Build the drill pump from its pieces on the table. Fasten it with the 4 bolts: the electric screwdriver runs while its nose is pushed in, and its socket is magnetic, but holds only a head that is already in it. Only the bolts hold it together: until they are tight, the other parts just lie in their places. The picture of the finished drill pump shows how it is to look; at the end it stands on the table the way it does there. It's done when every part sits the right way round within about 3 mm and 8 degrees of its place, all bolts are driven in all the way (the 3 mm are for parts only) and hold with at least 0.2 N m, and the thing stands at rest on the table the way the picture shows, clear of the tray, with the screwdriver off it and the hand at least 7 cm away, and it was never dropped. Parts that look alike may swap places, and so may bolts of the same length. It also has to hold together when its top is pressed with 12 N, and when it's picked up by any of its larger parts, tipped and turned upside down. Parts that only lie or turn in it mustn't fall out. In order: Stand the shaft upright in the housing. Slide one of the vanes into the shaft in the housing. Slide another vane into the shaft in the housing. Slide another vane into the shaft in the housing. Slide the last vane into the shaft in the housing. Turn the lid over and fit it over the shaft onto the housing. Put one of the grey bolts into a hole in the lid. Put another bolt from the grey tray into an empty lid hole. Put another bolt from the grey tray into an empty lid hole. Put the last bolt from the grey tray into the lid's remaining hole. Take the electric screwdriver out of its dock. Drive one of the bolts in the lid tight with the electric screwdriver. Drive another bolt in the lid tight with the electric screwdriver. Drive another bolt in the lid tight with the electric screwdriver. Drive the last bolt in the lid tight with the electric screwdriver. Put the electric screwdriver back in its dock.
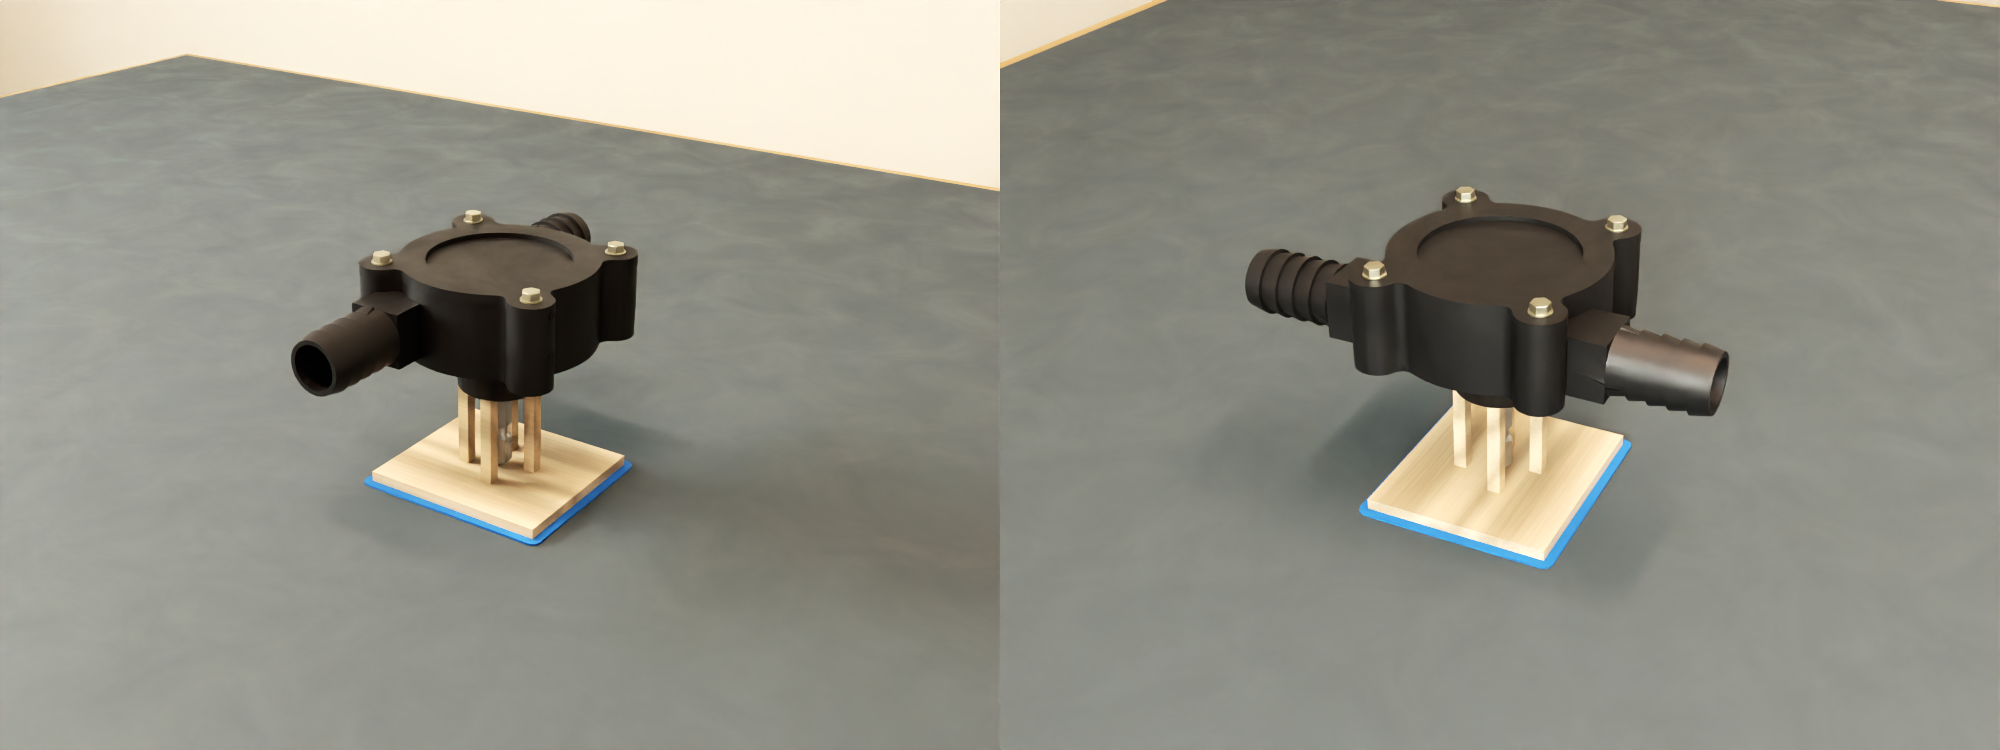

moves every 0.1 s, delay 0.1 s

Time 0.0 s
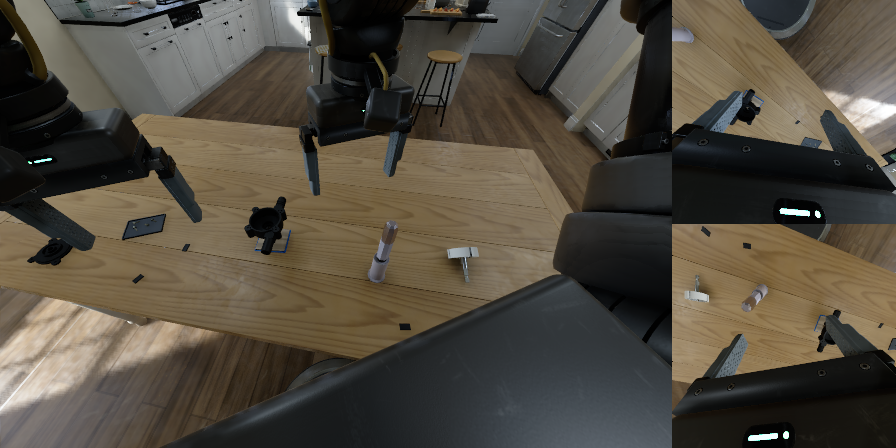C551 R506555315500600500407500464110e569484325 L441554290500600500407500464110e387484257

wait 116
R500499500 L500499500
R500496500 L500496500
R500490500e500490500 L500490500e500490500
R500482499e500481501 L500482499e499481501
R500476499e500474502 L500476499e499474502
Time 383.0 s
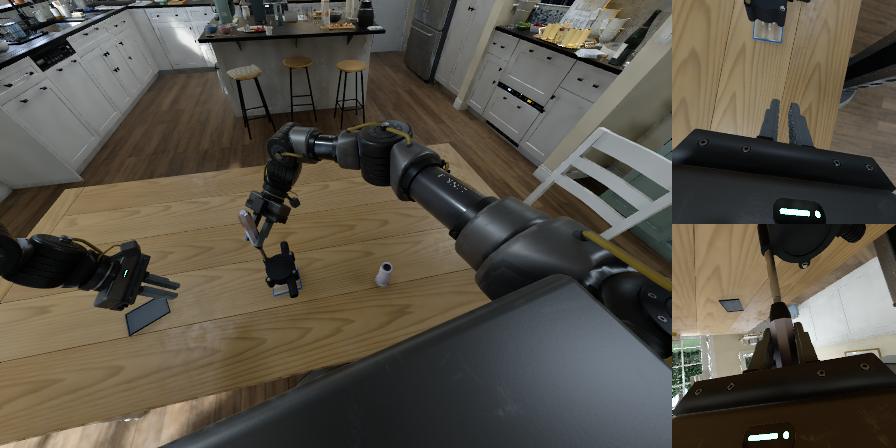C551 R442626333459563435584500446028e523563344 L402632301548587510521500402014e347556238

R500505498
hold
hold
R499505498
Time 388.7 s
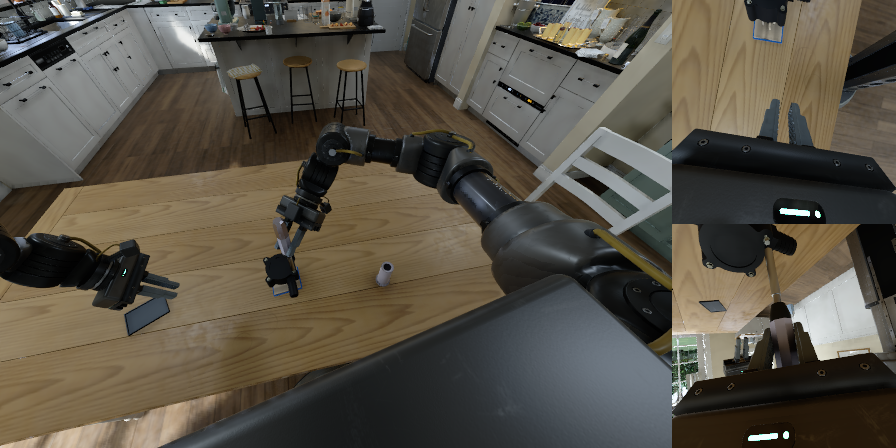C551 R466620323458563434584501446028e556570350 L402631301548587510521500402014e347556237

R500506500
R500506500
R500505500
R501506500
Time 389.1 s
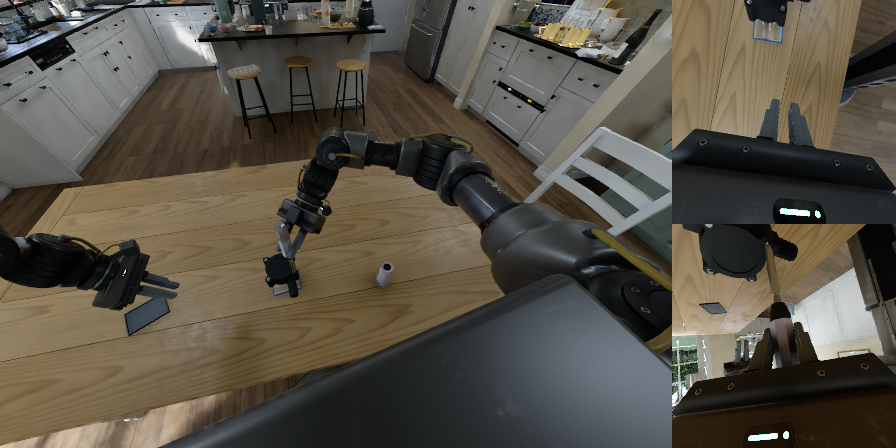C551 R466623323458563434584501446028e555572349 L402631301548587510521500402014e347556237

hold
R500505500
R500504499500500499500
hold
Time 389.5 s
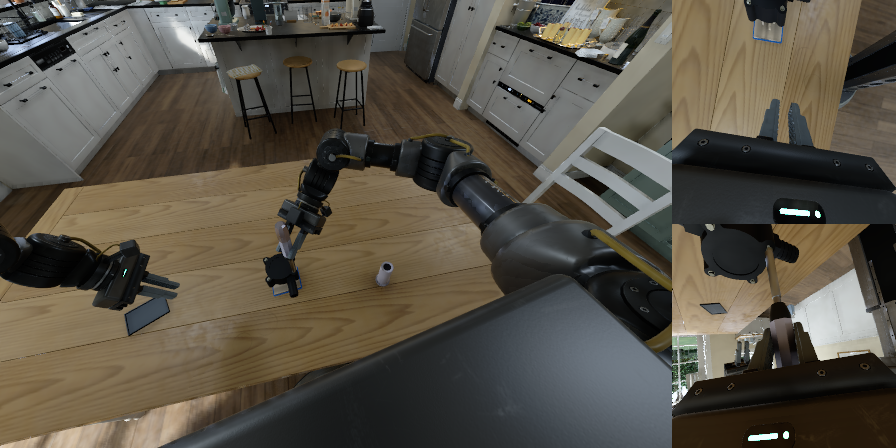C551 R466624323457563435584501446028e555572350 L402631301548587510521500402014e347556238

R500504498
hold
R500505500
hold
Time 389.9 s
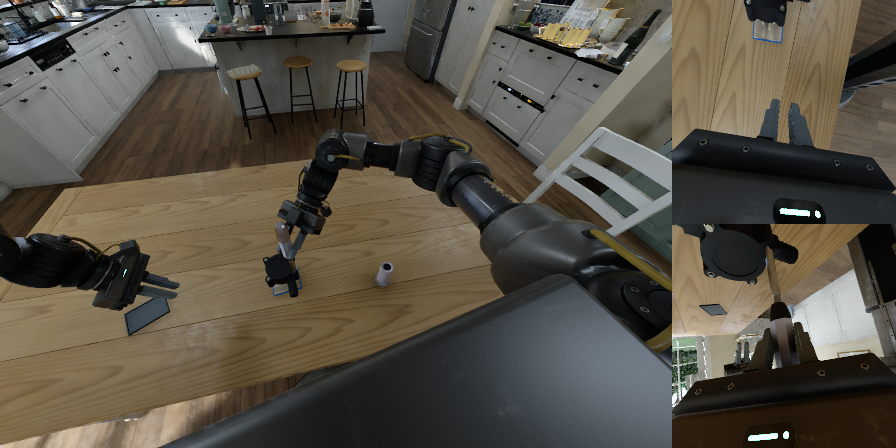C551 R466625323458563435584500446028e555572350 L402631301548587510521500402014e347556238

R500504499
hold
hold
hold
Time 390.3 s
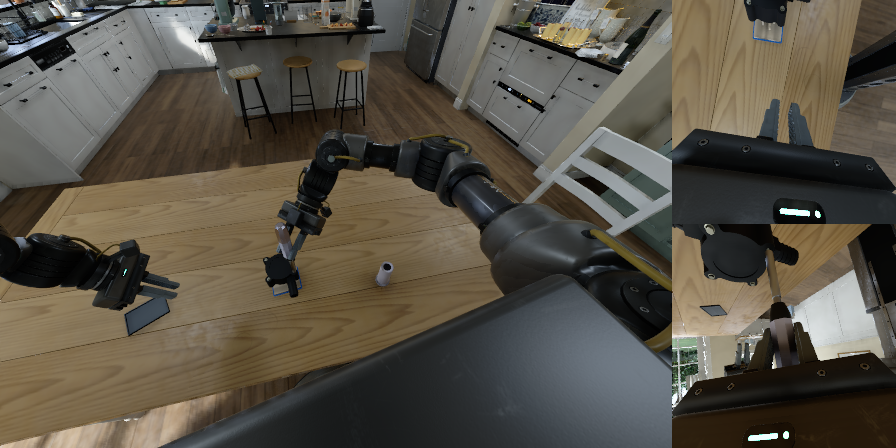C551 R466625323458563435584501446028e555572350 L402631301548587510521500402014e347556238

hold
hold
hold
hold
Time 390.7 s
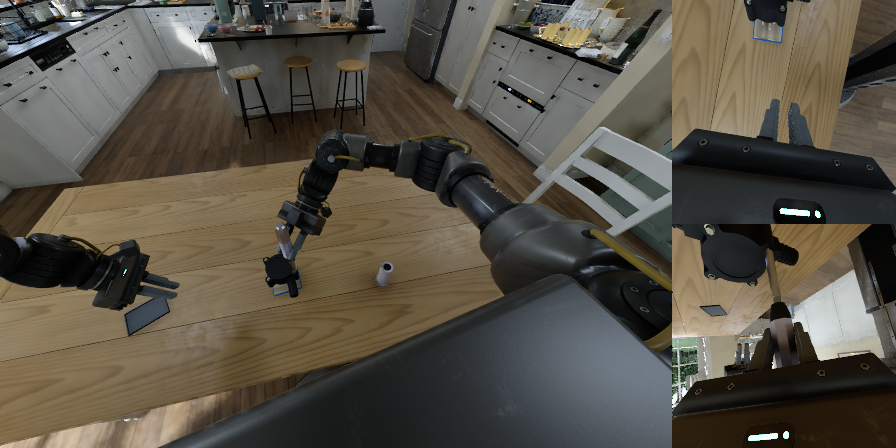C551 R466625323458563435584501446028e555572350 L402631301548587510521500402014e347556238

R499504500499501500500
hold
R499504499
R500504499500500500500
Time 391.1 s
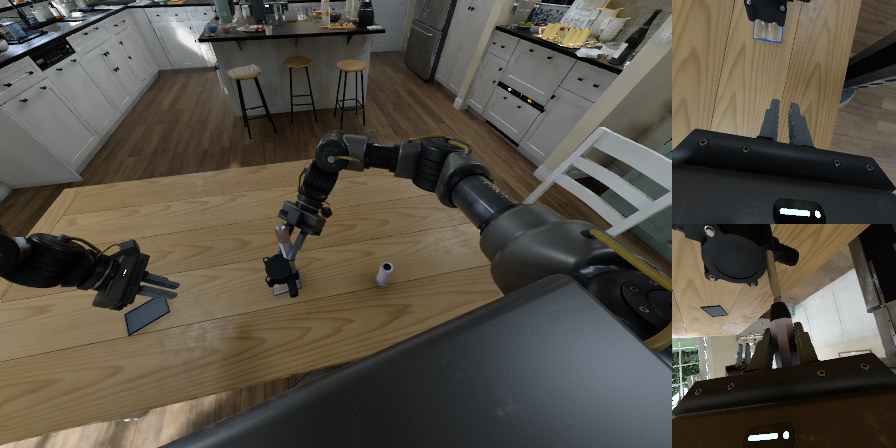C551 R466625323458563435584500446028e555573349 L402631301548587510521500402014e347556238

R500504499
R500504499
R500505499
hold
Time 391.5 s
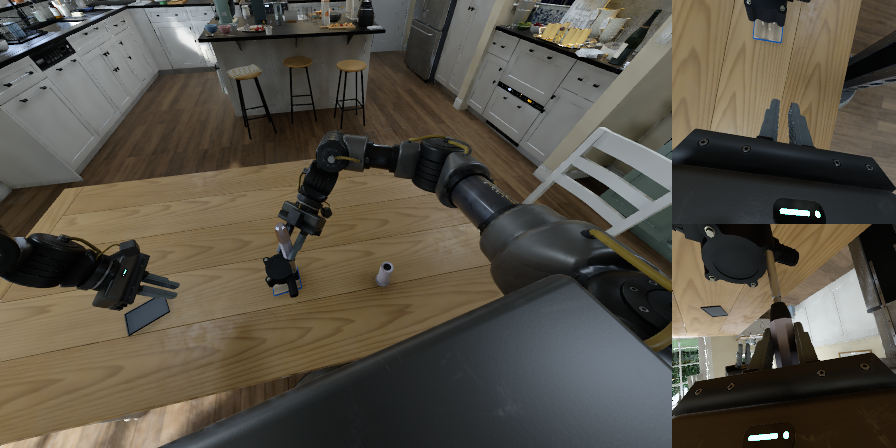C551 R466626323458563435584500446028e555573350 L402631301548587510521500402014e347556238

hold
hold
R499505499
hold
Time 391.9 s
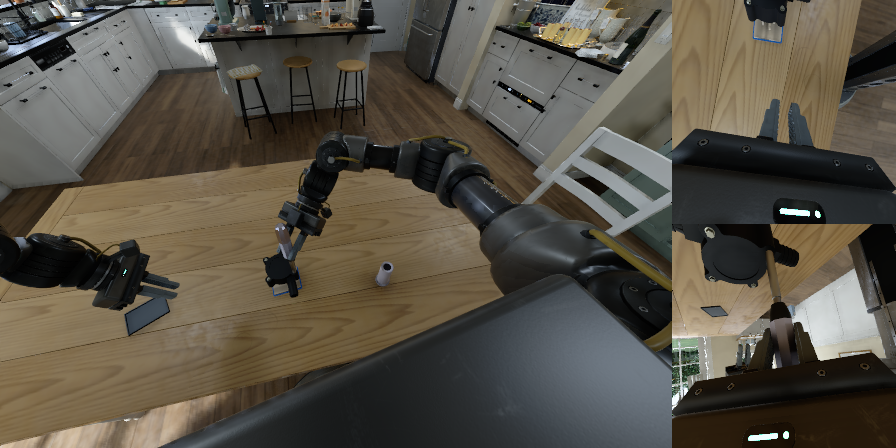C551 R466626323458563435584500446028e555573349 L402631301548587510521500402014e347556238

hold
hold
R500505499
hold
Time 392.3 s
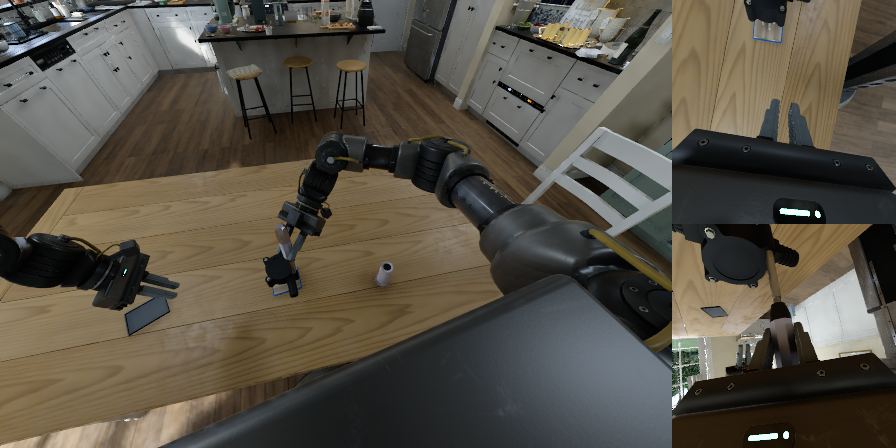C551 R466626323458563435584500446028e554573349 L402631301548587510521500402014e347556238

hold
hold
hold
R500505499
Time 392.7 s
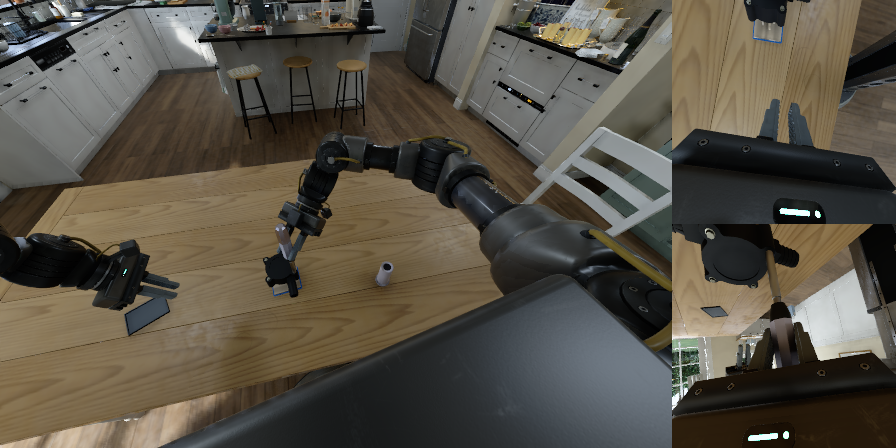C551 R466626323458563435584500446028e555573349 L402631301548587510521500402014e347556238

hold
hold
R500505499
hold
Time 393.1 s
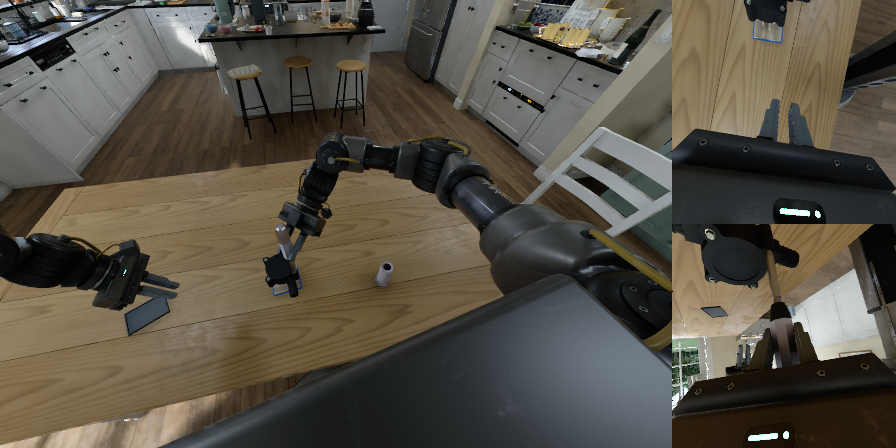C551 R466626323458563435584500446028e555573349 L402631301548587510521500402014e347556238

hold
R499505499
hold
hold
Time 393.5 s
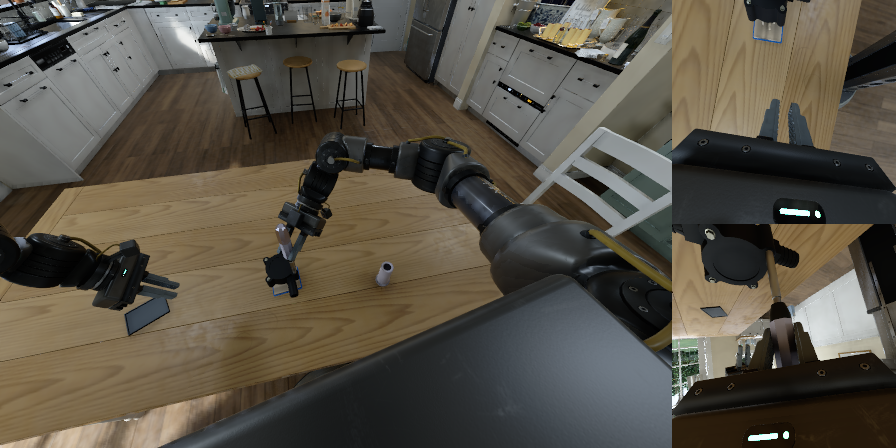C551 R466626323458563435584500446028e555573349 L402631301548587510521500402014e347556238

hold
hold
hold
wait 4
R500504499
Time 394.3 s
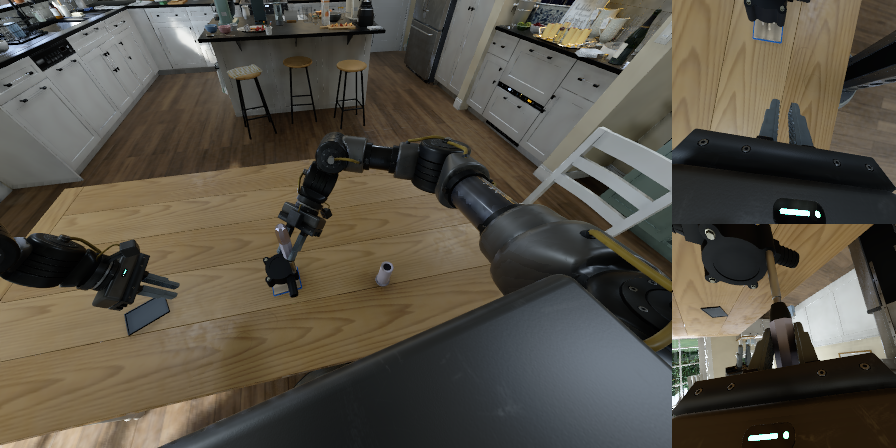C551 R466626323458563435584500446028e554573349 L402631301548587510521500402014e347556238

R500502499
R500498499
R500493499
R500488499
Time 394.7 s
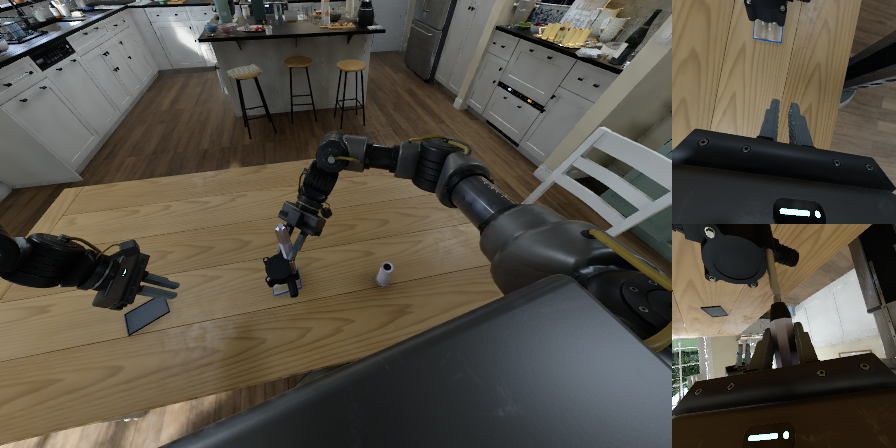C551 R466625323458563435584500446028e555573349 L402631301548587510521500402014e347556238

R500484499
R504484500
R510490500
R519494502
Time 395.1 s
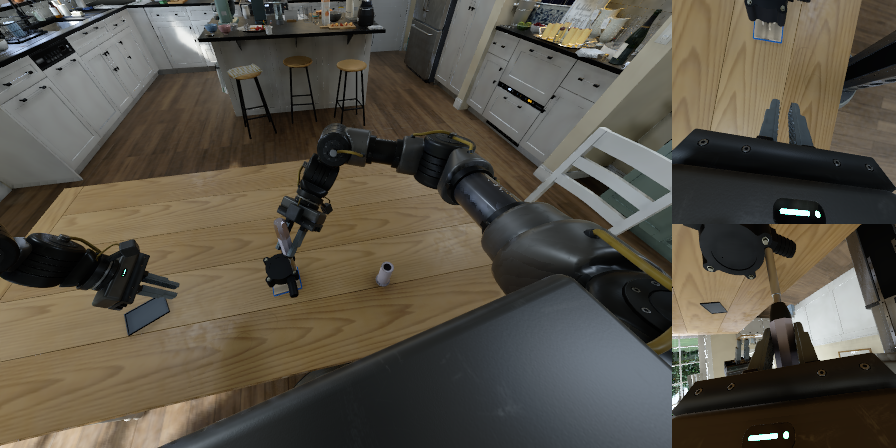C551 R468620323458563435584500446028e557570350 L402631301548587510521500402014e347556238

R529498503500499500500
R540500504
R549501504499498500500
R554501504
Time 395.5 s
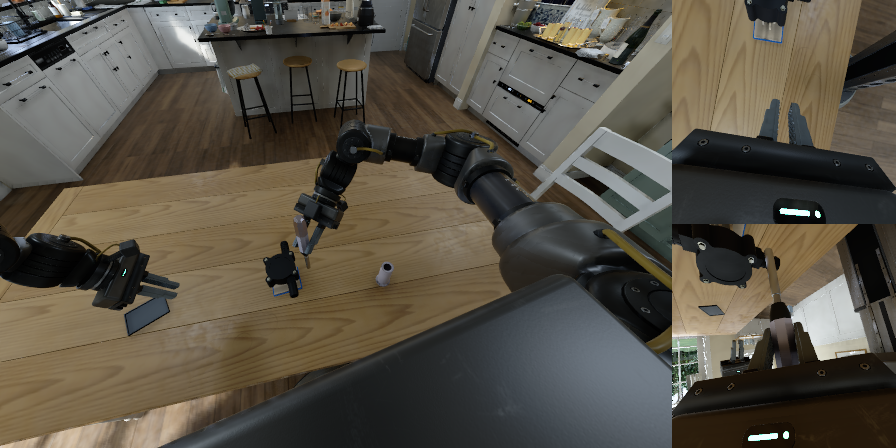C551 R480620324458563435584500446028e566570350 L402631301548587510521500402014e347556237

R556501503500498500500
R557501503e547484491
R557501504500498500500
R556501504
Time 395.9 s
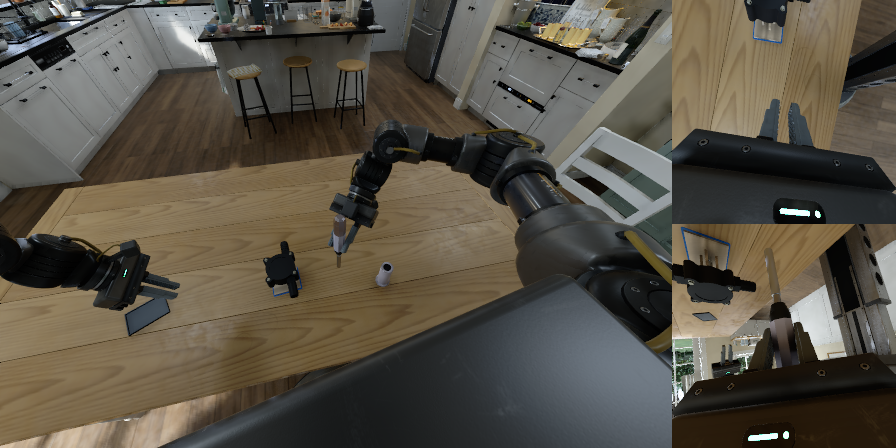C551 R503621326460563434585500448028e585569347 L402632301548587510521500402014e347557237

R555502504e539485487
R553501504500498499500e535479488
R551500504e530478488
R543500503e523482489
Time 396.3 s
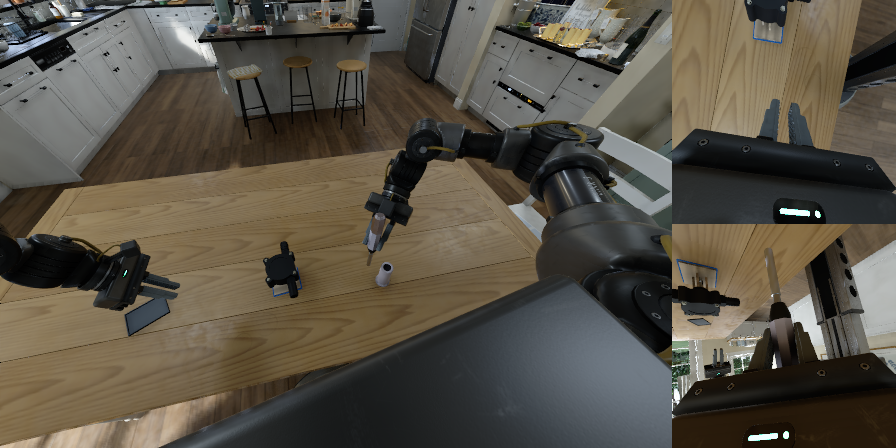C551 R525621328461563433587500450028e602560341 L402631301548587510521500402014e347555237

R534499503499499500500
R523504502
R512505501
R504506501
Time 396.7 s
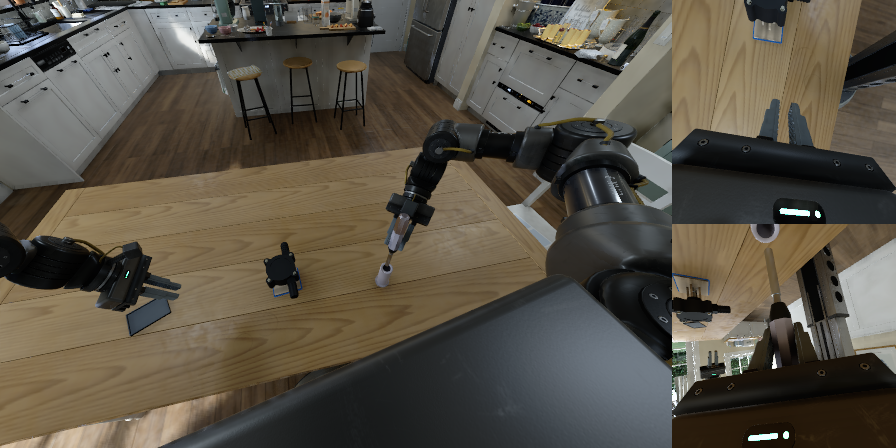C551 R537624329462562432587500451028e609557338 L402633301548587510521500402014e347557238

R501508500
R500506500
hold
R500499500501500500500
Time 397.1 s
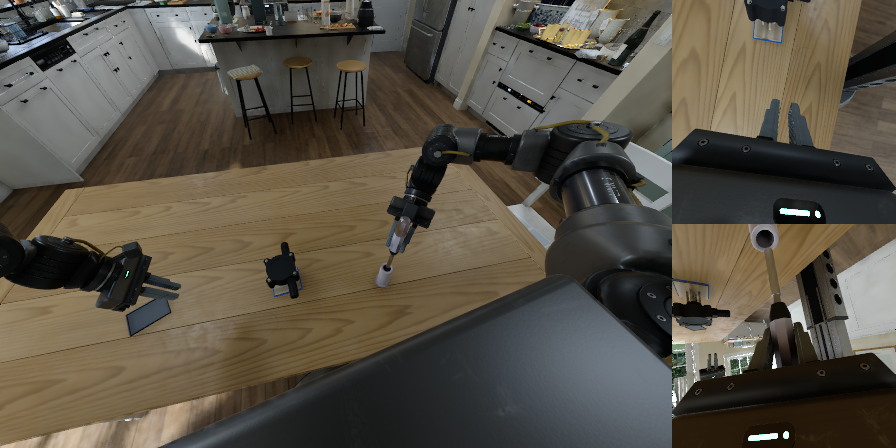C551 R538627329462563432587500451028e609558338 L402633301548587510521500402014e347557238

hold
hold
hold
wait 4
R500502500
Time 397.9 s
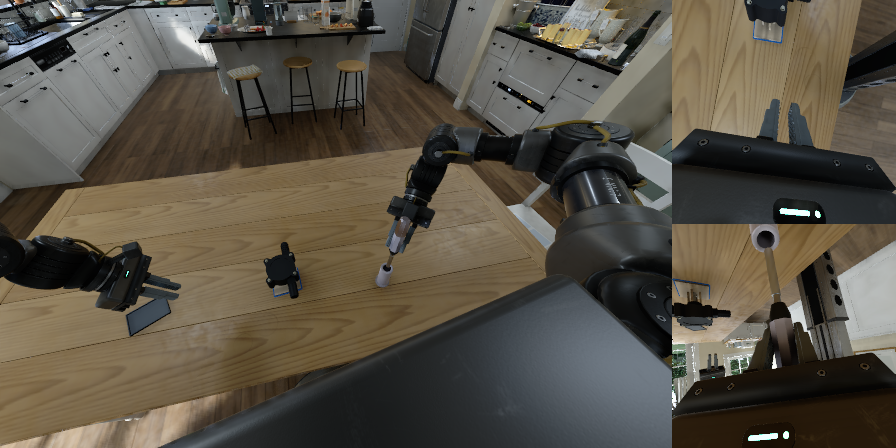C551 R538626329462563432587500451028e609558337 L402633301548587510521500402014e347557238

R500507500
R500513500
R500518501
R500521501
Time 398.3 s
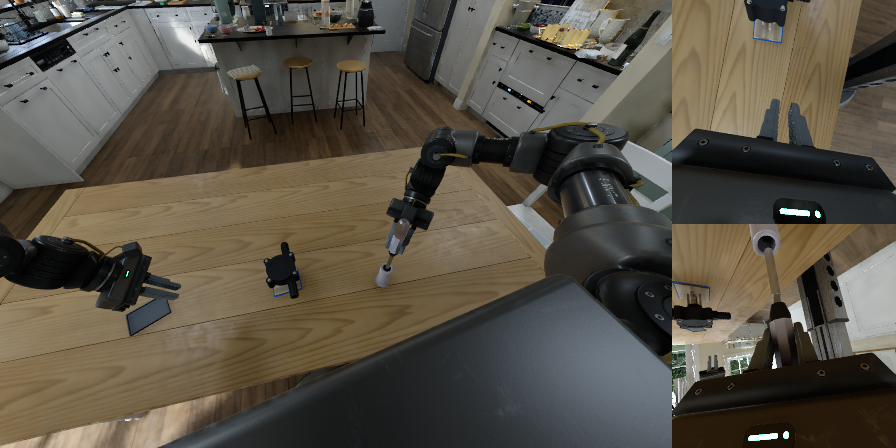C551 R538630329462563432587500451028e608561338 L402633301548587510521500402014e347557238

R500522500
R500524500
R500528500
R500528500
